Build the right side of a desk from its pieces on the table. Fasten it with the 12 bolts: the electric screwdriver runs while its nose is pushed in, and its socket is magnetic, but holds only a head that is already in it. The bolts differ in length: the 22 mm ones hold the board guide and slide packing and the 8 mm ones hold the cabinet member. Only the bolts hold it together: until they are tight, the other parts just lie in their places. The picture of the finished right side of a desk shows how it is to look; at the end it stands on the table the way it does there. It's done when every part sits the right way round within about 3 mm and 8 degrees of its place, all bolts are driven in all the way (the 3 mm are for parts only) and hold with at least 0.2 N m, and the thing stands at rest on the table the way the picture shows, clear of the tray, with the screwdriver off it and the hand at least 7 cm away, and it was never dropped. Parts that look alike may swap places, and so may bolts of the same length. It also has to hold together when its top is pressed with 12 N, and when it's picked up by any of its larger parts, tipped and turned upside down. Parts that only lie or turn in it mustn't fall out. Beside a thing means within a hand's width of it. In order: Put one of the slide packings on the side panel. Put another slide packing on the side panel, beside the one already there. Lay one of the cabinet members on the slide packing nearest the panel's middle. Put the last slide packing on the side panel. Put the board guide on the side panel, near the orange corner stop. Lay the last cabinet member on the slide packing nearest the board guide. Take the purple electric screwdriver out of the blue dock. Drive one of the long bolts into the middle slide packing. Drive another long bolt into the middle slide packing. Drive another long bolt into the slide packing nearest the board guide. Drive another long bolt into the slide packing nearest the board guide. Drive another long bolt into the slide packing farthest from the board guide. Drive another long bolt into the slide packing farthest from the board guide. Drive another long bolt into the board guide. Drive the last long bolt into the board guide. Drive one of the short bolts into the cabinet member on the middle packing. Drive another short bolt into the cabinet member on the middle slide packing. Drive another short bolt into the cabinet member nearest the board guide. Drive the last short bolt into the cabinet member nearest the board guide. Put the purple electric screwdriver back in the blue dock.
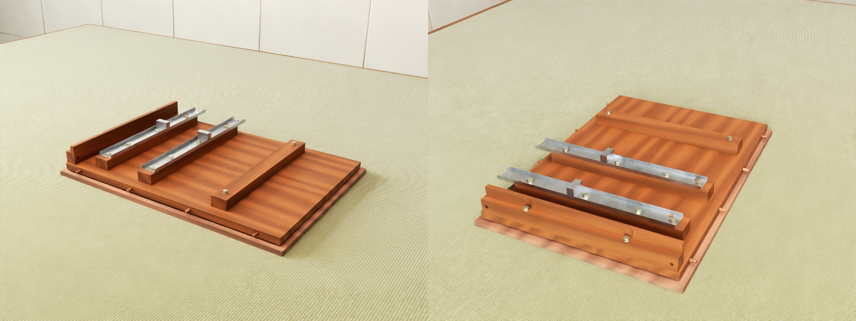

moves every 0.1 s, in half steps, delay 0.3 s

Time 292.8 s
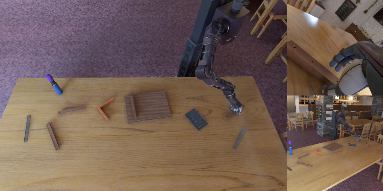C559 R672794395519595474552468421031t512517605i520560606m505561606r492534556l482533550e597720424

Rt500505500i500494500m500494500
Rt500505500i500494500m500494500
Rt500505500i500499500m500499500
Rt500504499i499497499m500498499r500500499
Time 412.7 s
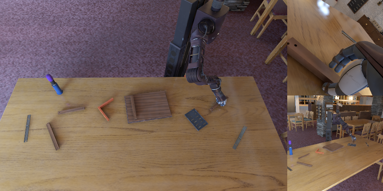C559 R647795412514597482558477422028t513519604i520560605m505560605r492534555l482533550e578717416

hold
hold
Rt500504500i500495500m500495500
hold
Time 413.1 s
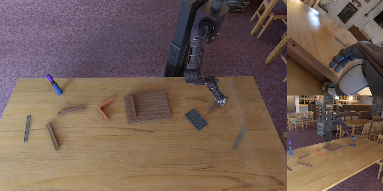C559 R647795412520594474557467424028t513519604i520559605m506560605r492534555l482533550e577719417

Rt500504500i500495500m500494500
Rt500504500i500494500m500494500
Rt500499500i500499500m500499500
Rt500504499i499498499m500498499r500500499l500500499
Rr500500498l500500498
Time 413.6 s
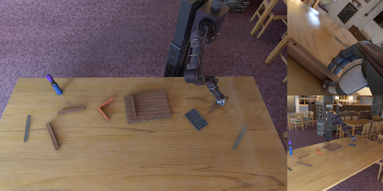C559 R647795412520595474557467424019t513523604i520555606m506554606r492534555l482533550e577719417

Rt500506499i499497499m500497499r500500497
Rl500500498
Rr500501498
Rl500501499
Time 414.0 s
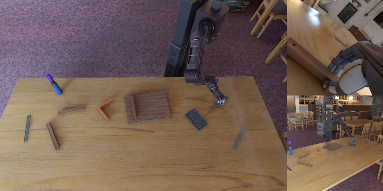C559 R647795412520595474557467424018t513523604i520554605m506554606r492534553l482533548e577719417

Rl500501499
Rr500500499
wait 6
Ri500497500
hold
hold
hold
hold
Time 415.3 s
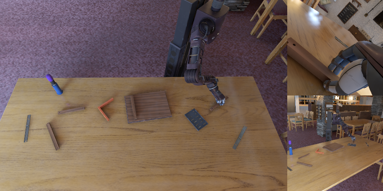C559 R647795412520595474557467424018t513523604i520554606m506554606r492534551l482534546e577719417

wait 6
Ri500497499
Rt501505499
hold
Rm499497499
hold
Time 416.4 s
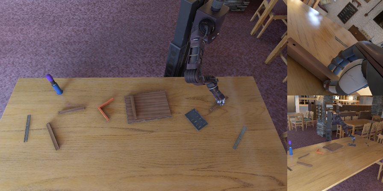C559 R647795412520595474557467424018t513523604i520554606m506554606r492534551l482534546e577719417

hold
hold
hold
hold
Rt500505499
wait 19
Ri499497499
hold
R502500500504500502500
R502498498510500508500
R504496496520500514500
R506496494526500520500
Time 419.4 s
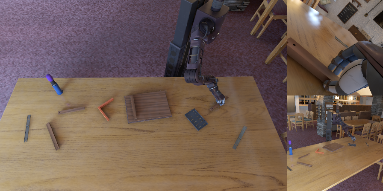C559 R647795412520595475557468424018t513523604i520554605m505554606r492534551l482534546e577719417

R506496494530500524500e514462486
R506496494530500524500
R508496492532500524500
R508498492532500524500
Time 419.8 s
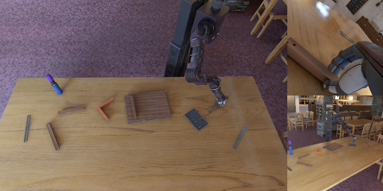C559 R647795411508599490560488421018t513523605i520553605m505553606r492534551l482534546e578714415

R508498492532500524500
R508498494530500524500
R508498494530502524500t500505499
R506500492532502524500
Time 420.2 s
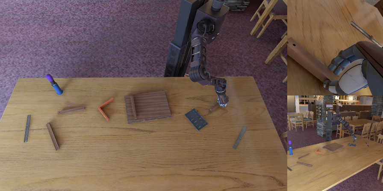C559 R648795410492599512560514421018t513523605i520553605m505553605r492534551l482534546e583708412

R506500492532500524500
R506500494530500524500
R506502494530500524500
R506504496530500524500
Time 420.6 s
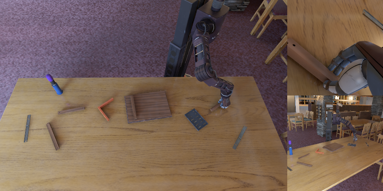C559 R648795408477592532555540426017t513523605i520553605m505553605r492534551l482534546e591704411

R506504498526500518500
R504502500520500514500
hold
Ri500499500m500498499
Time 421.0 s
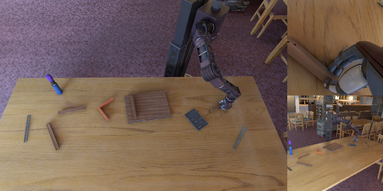C559 R649795408464579549547561436014t513525604i519551605m505552605r492534551l482534546e600705411

hold
R500500502500500500500
Ri500499500m500497499
hold
Rt501504499
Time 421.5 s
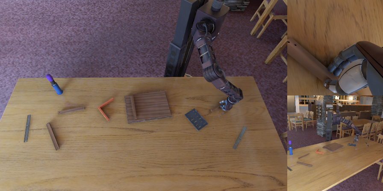C559 R649795408462576553546565439014t512525604i520551605m505552605r492534551l482534546e602706411

hold
hold
hold
hold
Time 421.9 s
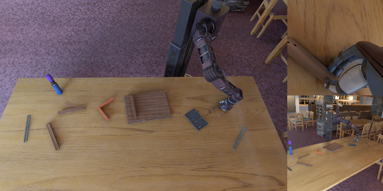C559 R649795407462576553546565439013t513525604i520550605m505552605r492534551l482534546e602706411

hold
hold
hold
hold
hold
hold
hold
hold
hold
Ri500499500
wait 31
R500500502498500498500t500502500m500499500
R500498502494500496500t500501500i500499500m500501500
R502496500486500490500t500498500i500502500m500503500
R504494498478500484500t500497500i500504500m500504500
R504494496472500480500t500499500i500502500m500501500
R504492496470500478500t500498500i500504500m500503500
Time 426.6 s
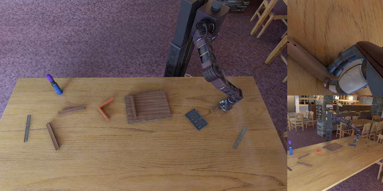C559 R649795407463578551547563438014t513525604i520550605m505552605r492534551l482534546e600705411

R504492496470500476500t500496500i500507500m500506500r500500502l500500501
R504492496470500476500t500496500r500499502
R504494498470500478500t500495500i500506500m500505500r500499503l500500501
R504494498470500478500i500504500r500500502l500500501
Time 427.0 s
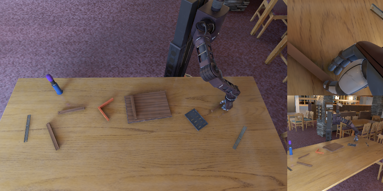C559 R651794406474590535554544428021t512522604i520554605m505556605r492534551l482534546e594703411

R506494496472500478500t500496500i500505500m500504500r500500502l500500501
R506492496472500478500t500497500i500503500l500500501
R504492496476500482500t500495500i500504500m500505500l501499502
R502490500482500486500i500503500
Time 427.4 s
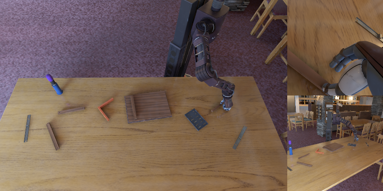C559 R652793404489598516559520421033t512517604i520562605m505562605r492534554l482534548e587706411

R498490506i500503500
R490494516
R486498520e492496500
R488500518
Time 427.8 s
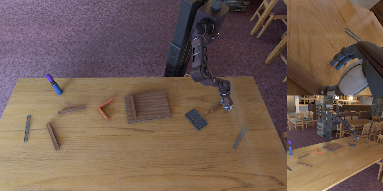C559 R653791403500600502560502420042t512512604i520566605m505567605r492534555l482533550e583708412

R492500512
hold
hold
hold
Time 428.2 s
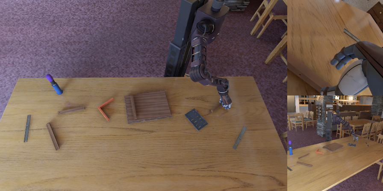C559 R651791406500600502560501420043t512512604i520568605m505568605r492534555l483533550e582708412

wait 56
R500502502
R500506502
R502512500
R502516498
R504516496
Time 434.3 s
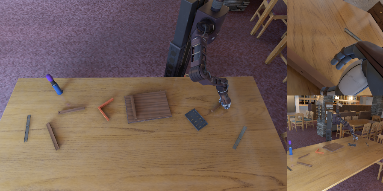C559 R650791406500600502560501420044t512512604i520568605m505568605r492534555l483533550e582708413

R508508492
R510502490
R512496488
R512496486
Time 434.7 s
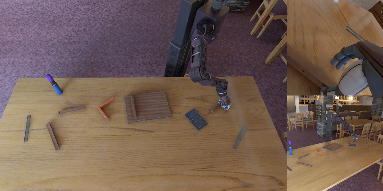C559 R651794405500600502560501420044t512511604i520568605m505568605r492534555l483533550e583710413

R512496486
R512496488
R510492490
R508484492
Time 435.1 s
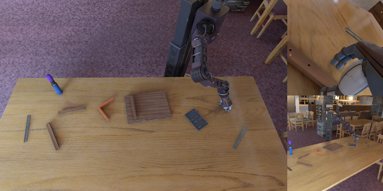C559 R653794402500600502560501420044t512511604i520568605m505568605r492534555l483533550e585709412

R502472498
R492458510
R478442526e464468501
R465432541498500500500
